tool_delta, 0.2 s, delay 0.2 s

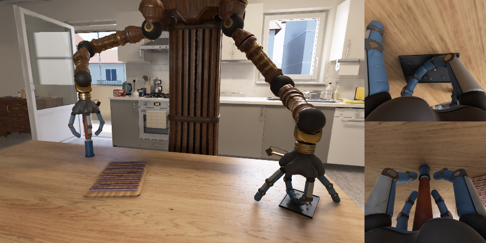R -492 282 1047, 1 100 -1, 53 -1 -85, 59, tips 0 -41 179, 42 0 179, 0 38 179, -43 0 179. L 389 405 639, -6 100 0, 0 0 100, 0, tips 0 7 162, 127 0 172, 0 -7 162, -143 0 159. Base. Camera 408, 0 20 98, 100 -1 0

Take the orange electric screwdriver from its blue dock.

R500500502500500500485t500507500i492500500m500491500r506500500 L501501501500502500500t500499498i500500500m499503498r506500505 B500500500
